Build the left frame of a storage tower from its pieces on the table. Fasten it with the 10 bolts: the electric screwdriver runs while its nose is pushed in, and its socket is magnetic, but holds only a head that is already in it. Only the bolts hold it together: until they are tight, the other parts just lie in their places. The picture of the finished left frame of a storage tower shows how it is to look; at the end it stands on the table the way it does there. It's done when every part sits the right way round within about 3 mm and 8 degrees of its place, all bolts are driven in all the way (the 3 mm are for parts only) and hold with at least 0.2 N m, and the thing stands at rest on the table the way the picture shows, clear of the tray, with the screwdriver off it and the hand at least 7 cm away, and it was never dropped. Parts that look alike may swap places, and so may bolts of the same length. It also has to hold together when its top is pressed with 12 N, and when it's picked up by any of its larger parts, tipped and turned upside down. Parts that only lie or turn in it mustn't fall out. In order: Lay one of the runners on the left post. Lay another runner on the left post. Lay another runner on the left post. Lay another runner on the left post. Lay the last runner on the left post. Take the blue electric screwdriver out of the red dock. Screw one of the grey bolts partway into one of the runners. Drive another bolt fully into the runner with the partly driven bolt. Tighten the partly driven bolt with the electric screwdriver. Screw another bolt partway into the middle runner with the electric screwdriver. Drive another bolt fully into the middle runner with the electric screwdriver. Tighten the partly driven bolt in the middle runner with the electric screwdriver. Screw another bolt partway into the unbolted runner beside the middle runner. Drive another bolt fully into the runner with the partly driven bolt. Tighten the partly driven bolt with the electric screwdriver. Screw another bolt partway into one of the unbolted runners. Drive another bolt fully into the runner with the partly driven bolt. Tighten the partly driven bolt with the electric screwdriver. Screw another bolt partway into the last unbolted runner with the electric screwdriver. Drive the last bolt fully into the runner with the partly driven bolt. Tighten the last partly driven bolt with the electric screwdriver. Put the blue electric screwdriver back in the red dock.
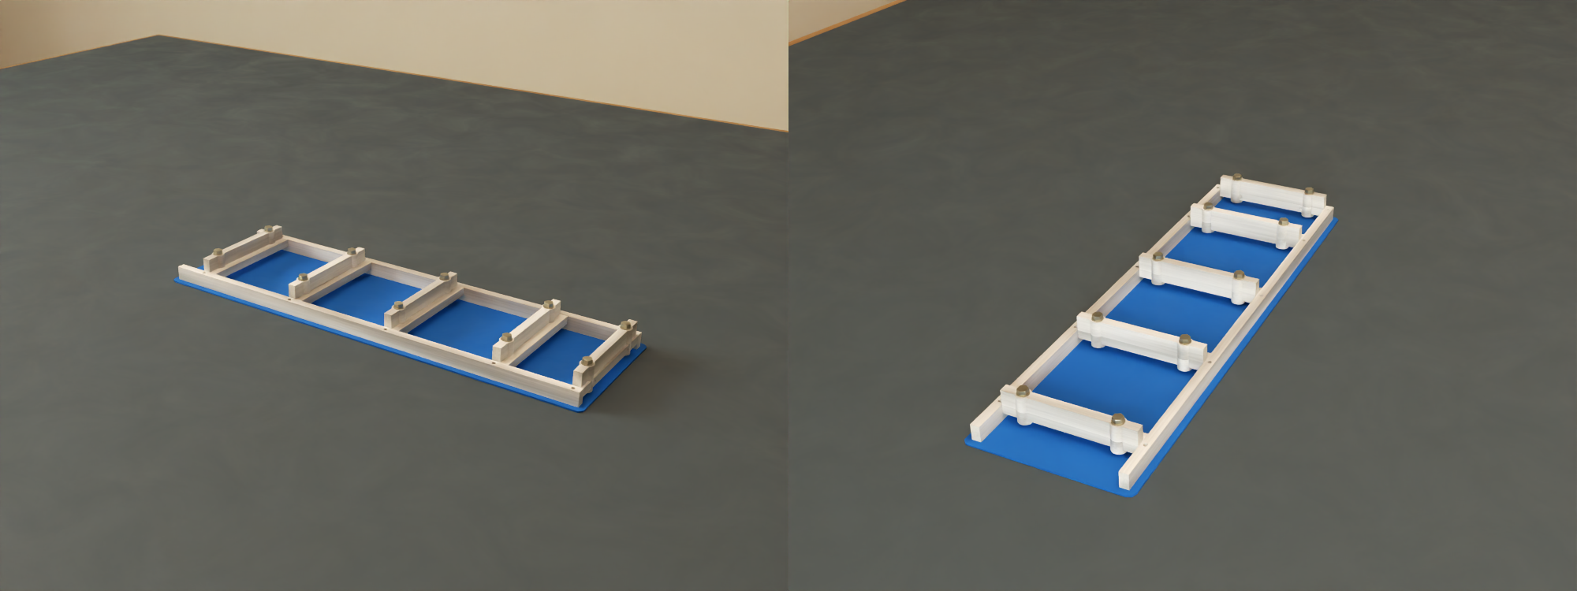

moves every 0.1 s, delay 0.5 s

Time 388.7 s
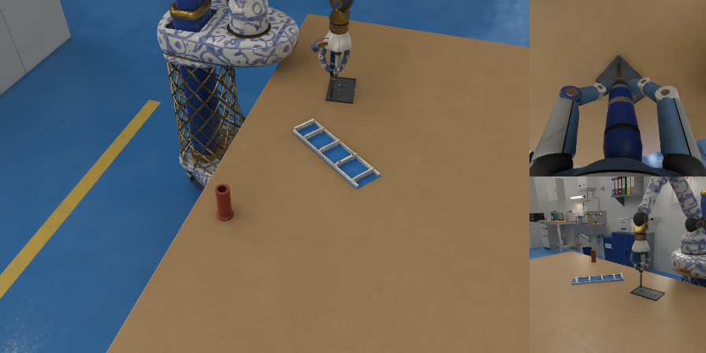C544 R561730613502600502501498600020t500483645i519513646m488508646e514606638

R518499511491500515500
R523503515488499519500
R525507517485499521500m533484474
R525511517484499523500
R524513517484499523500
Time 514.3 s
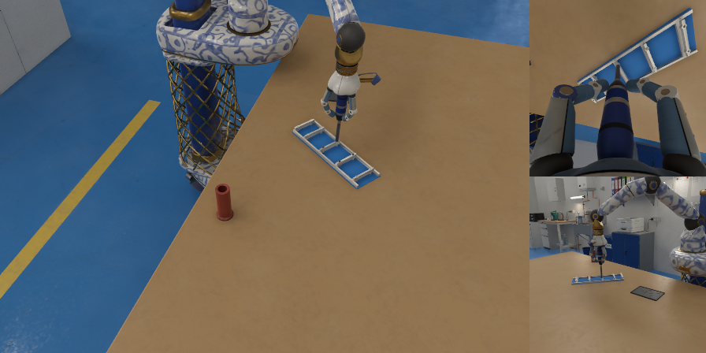C544 R557726551499600502451501413029t500476645i519511645m481510645e533627618

Ri498499501m502499501
Rt500504500i496498500m503498500
Rt500504500i500499500m504498500
Rt500504500
Rt500502500m503498500
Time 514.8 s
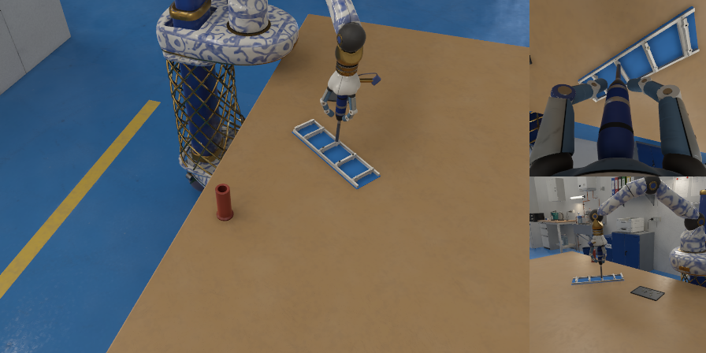C544 R557726551498600503451502413034t500474646i522513646m479512645e533627617

Rt500499500m504498500
Rt500501499i498499499m501499499
Rt500514494i482490491m515491491
Rt500525487i469483480m528484479
Rt500530482i464479472m534480471
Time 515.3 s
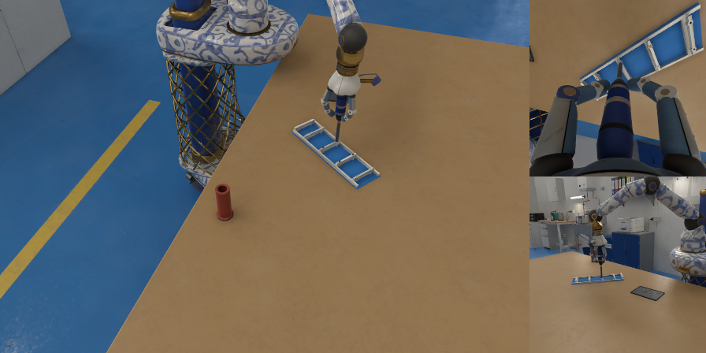C544 R557726551496600505451502413027t500479647i521512647m483510646e534628617

hold
R499500500
hold
R500501504497500501500m533481472
R501502510492500501500
